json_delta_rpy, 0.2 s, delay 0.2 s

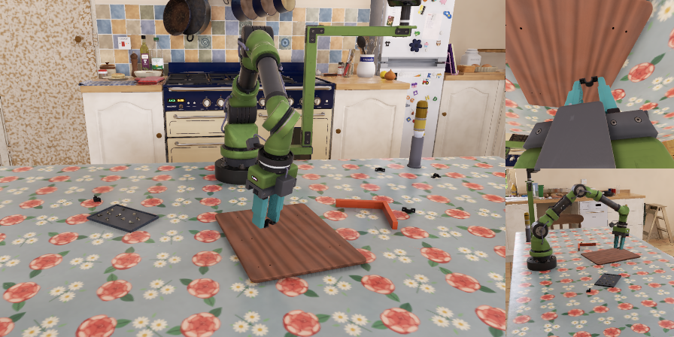R 475 21 71, -18 -9 -98, 57 -82 -3, 32. Camera 1259 -83 433, -95 9 -31, 9 100 1

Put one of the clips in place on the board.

{"arm": {"position": {"x": -5.7, "y": -9.1, "z": -8.6}, "rotation": {"roll": -1.0, "pitch": 0.5, "yaw": -5.5}, "grip": 0.24}}
